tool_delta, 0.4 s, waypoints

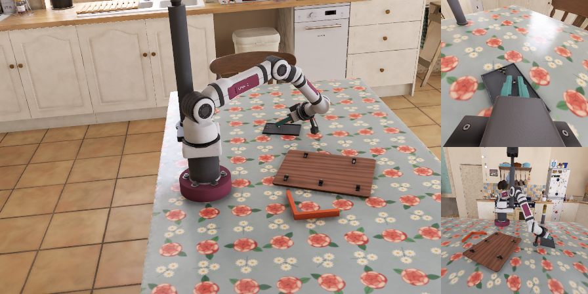R 191 793 1726, -56 55 62, 75 0 67, 11. Camera 819, -3 46 89, 100 7 0

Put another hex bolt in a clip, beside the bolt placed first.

R491501507500500500500
